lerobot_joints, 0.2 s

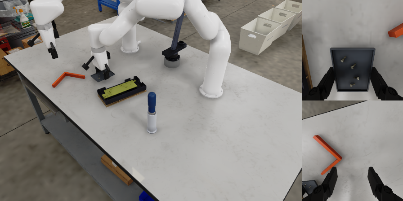R joints 16 13 -29 119 8 50 -4, 545 -431 134, 0 0 -100, -23 -97 0, 69. L joints 57 40 -2 91 1 49 51, 402 -178 42, 0 0 -100, -8 -100 0, 78. Camera 1011 800 818, -54 -52 -66, -70 72 0
{"right_j1.pos": 16.2, "right_j2.pos": 12.8, "right_j3.pos": -29.2, "right_j4.pos": 119.2, "right_j5.pos": 8.1, "right_j6.pos": 49.8, "right_j7.pos": -4.5, "right_grip.pos": 78, "left_j1.pos": 57.5, "left_j2.pos": 40.2, "left_j3.pos": -1.7, "left_j4.pos": 91.3, "left_j5.pos": 1.2, "left_j6.pos": 48.8, "left_j7.pos": 50.7, "left_grip.pos": 87}

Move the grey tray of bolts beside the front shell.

{"right_j1.pos": 16.2, "right_j2.pos": 12.8, "right_j3.pos": -29.2, "right_j4.pos": 119.2, "right_j5.pos": 8.1, "right_j6.pos": 49.8, "right_j7.pos": -4.5, "right_grip.pos": 78, "left_j1.pos": 57.5, "left_j2.pos": 41.5, "left_j3.pos": -1.5, "left_j4.pos": 91.3, "left_j5.pos": 1.2, "left_j6.pos": 47.2, "left_j7.pos": 50.7, "left_grip.pos": 76}
